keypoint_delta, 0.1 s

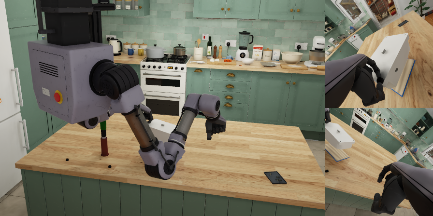R 231 588 1272, 0 100 0, 46 0 89, 17, tips 15 24 108, 23 69 110, 5 44 74, -11 40 66, -27 37 59. L -94 703 1704, 0 100 0, -95 0 -31, 5, tips 15 -30 108, 22 -57 110, 5 -44 68, -12 -41 61, -27 -39 55. Base. Camera 901, 0 33 94, 100 -1 0

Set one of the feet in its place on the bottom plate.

R500500500502500504498500496t500499500i500499500m500500499r500500500l500500499 L501501501504500501494500498t501497499i500503499m500500500r500500500l500500500
